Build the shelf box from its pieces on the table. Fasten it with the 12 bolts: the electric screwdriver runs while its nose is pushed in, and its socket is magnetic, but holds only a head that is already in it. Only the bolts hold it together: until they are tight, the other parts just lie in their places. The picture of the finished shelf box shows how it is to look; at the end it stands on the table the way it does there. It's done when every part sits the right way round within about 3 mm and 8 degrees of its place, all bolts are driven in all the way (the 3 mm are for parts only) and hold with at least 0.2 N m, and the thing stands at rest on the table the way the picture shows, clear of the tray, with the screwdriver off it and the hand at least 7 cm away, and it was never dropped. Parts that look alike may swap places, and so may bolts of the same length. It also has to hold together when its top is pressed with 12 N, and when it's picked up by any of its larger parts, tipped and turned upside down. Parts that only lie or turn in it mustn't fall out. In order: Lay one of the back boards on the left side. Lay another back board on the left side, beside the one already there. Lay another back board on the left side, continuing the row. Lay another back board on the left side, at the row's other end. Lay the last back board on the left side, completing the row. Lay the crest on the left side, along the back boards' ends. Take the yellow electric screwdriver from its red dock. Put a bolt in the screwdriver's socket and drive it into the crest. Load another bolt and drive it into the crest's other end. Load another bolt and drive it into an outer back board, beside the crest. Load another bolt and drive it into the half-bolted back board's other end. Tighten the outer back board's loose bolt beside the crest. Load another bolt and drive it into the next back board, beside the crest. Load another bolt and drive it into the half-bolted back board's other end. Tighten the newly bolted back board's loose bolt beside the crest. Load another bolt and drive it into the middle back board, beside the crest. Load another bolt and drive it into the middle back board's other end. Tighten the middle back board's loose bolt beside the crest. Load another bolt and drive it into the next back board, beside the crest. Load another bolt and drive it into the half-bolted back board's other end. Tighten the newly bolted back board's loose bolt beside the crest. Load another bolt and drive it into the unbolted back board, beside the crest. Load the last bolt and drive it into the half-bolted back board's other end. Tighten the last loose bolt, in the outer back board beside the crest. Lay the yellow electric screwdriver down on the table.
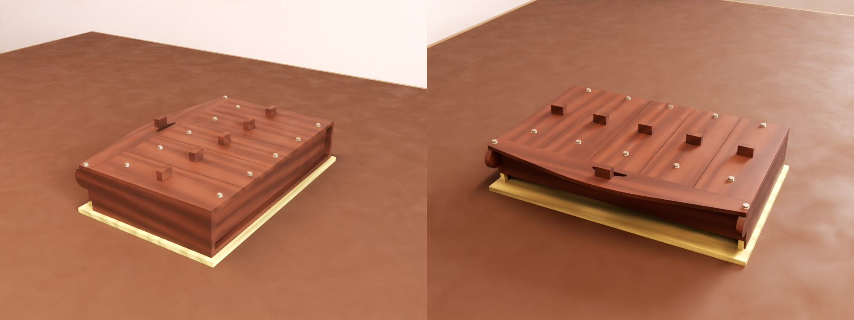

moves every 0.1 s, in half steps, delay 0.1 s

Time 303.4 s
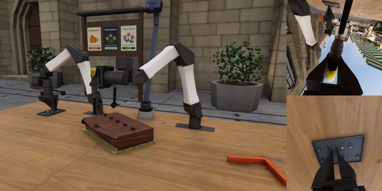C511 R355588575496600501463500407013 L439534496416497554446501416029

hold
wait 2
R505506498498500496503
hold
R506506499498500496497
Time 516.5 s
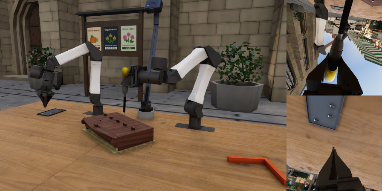C511 R358574540477594474597523497002 L474534504412496548452500412029

R616468392447518484500
R623470398446516478500
R630472404449514472500
R636474412448512466500
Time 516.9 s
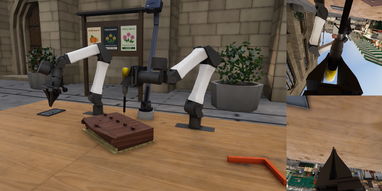C511 R373569525479587455598517488002 L474534504412496548452500412029

R642478416454510459500
R646482419459508450500
R646490420467504440500
R645500423477502433500
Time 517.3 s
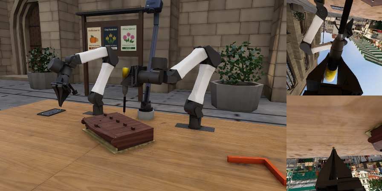C511 R392565514490578438599501484002 L474534504412496548452500412029

R646504429487500425500
R654504437496500421500
R660504447505498417500
R665500458513496416500
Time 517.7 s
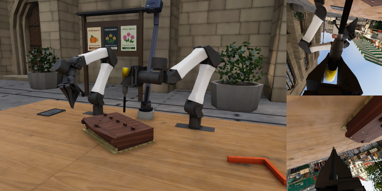C511 R412565505513572432595472488002 L474534504412496548452500412029

R667494473520494417500
R669490487527494418500
R664488500533492422500
R659486513540492428500
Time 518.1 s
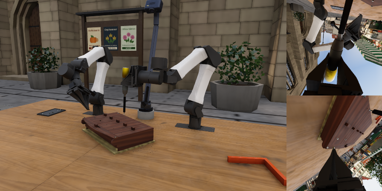C511 R435565500541568439581442490002 L474534504412496548452500412029

R646488523544490435500
R632490532545490443500
R607494534539490454500
R579498531531492467500
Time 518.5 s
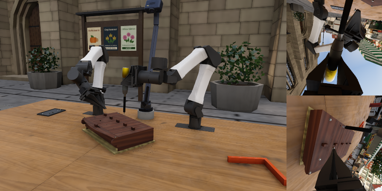C511 R456564502563562454563424484002 L474534504412496548452500412029

R551500521521494478500
R530502513
R518502505508498492500
R511504504
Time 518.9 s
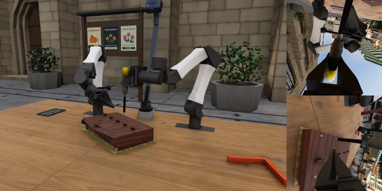C511 R465563505572560464555420477002 L474534504412496548452500412029

hold
hold
hold
hold
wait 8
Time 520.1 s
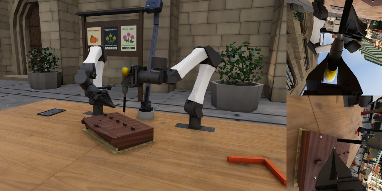C511 R465563506572559464555420476002 L474534504412496548452500412029

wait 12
R503500501501498497500 L494468501493500514500
R499498498500500500500 L489480500495500509500
R499496498498500501500 L487486501497500508500
L485488500496500506500
R499496498 L485490500498500505500
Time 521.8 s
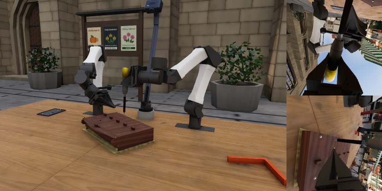C511 R465563506572559464555420476002 L474534504412496548452500412029

L487484499
L488480499
hold
hold
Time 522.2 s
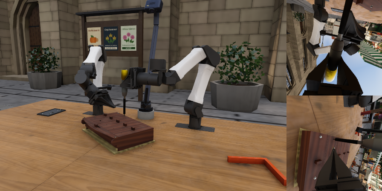C511 R465563506572559464555420476002 L474537504413498549451503413029

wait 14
L490472498
L490476493496498511500
L490480491495498509500
L490482491
L490482491497498508500
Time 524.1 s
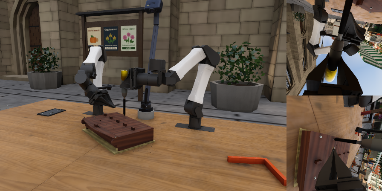C511 R465563505572559464555420476002 L473537504413498549451503413029

L490484493497498508500
L493490494498498505500
L496500495500500500500
L496508495501498497500
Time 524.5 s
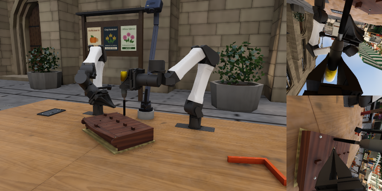C511 R465563505572559464555420476002 L473538504412499548452504412029

L493504488498494501500
L488502483496492502500
L489500481
L489500481497490503500
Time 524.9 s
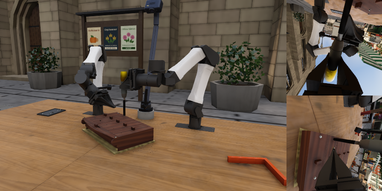C511 R465563505572559464555420476002 L473539504412499548452504412029

L487500481
hold
L487500481
hold
hold
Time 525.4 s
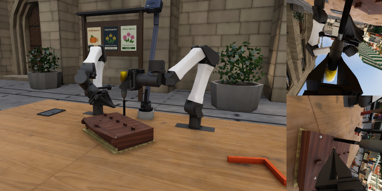C511 R465563505572559464555420476002 L473539503412499547453504412029

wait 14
L493506488499494498500
L498516496504498494500
L504546500509498481500
L511582504517498464500
L518610507523498453500
L525632511528498444500
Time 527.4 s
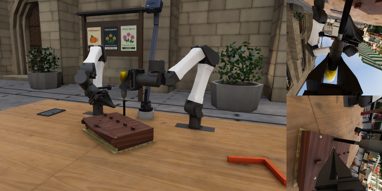C511 R465563505572559464555420476002 L473539503412500547453505412029

L527634512528498444500
L528630514528498444500
L530630513
hold
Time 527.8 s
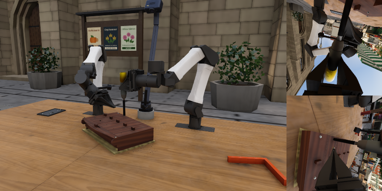C511 R465563505572559464555420476002 L472541503412501547453507412029

hold
hold
hold
hold
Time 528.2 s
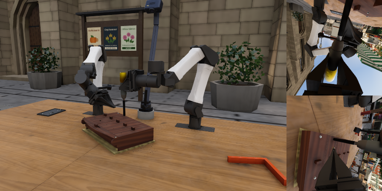C511 R465563505572559464555420476002 L472541503412501547453507412029

L530628513
hold
hold
L532628512
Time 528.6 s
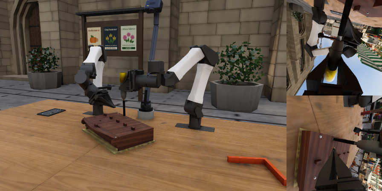C511 R465563505572559464555420476002 L472541503412501547453507412029

L532628512526498445500
hold
hold
L530628513
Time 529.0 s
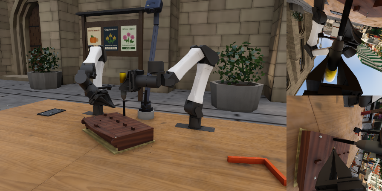C511 R465563505572559464555420476002 L472541503412502547453507412029

hold
hold
L530628513
hold
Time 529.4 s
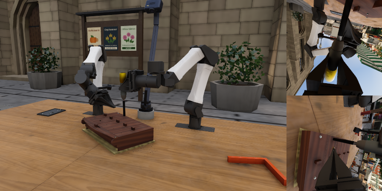C511 R465563505572559464555420476002 L472541503412502547453508412029

hold
L532628512
L532628512526498445500
hold
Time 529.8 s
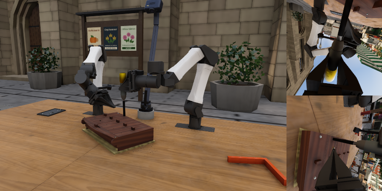C511 R465563505572559464555420476002 L472542503412502547453508412029

hold
L532628514
hold
hold
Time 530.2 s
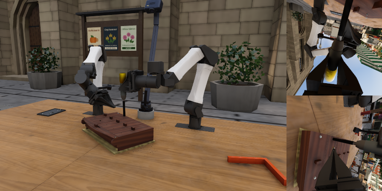C511 R465563505572559464555420476002 L472542503412502547453508412029

hold
hold
hold
hold
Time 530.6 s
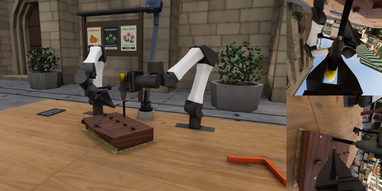C511 R465563505572559464555420476002 L472542503412502547453508412029

hold
hold
hold
hold
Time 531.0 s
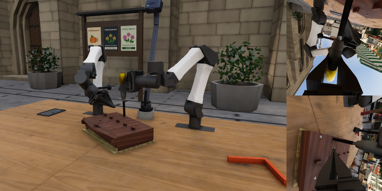C511 R465563505572559464555420476002 L472542503412502547453508412029

hold
hold
hold
hold
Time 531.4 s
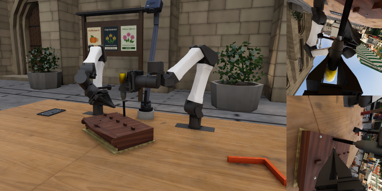C511 R465563505572559464555420476002 L472542503412502547453508412029

hold
hold
hold
hold
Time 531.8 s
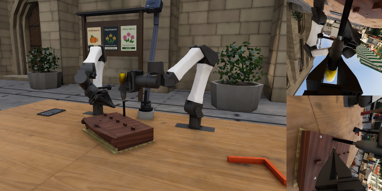C511 R465563505572559464555420476002 L472542503412502547453508412029

hold
hold
hold
hold
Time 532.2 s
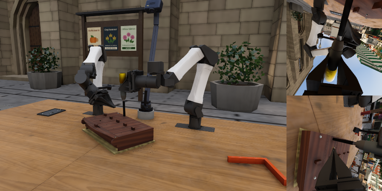C511 R465563505572559464555420476002 L472542503412502547453508412029

hold
hold
hold
hold
